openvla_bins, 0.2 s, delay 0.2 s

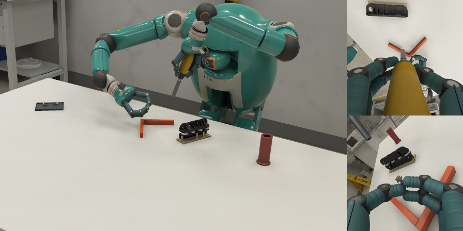R -98 -19 1858, 80 52 -30, -60 71 -37, 0, tips 0 -7 129, 12 5 131, -12 3 129. L 31 -154 1733, -33 78 53, -79 9 -61, 22, tips 0 20 145, 12 -19 146, -12 -19 146. Base. Camera 772, 5 -92 -38

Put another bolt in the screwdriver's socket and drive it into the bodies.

155 131 118 124 149 114 1 128 128 128 128 128 128 128 128 128 128 128 128 128 128 128 14 128 128 128 128 128 128 128 128 128 128 128 128
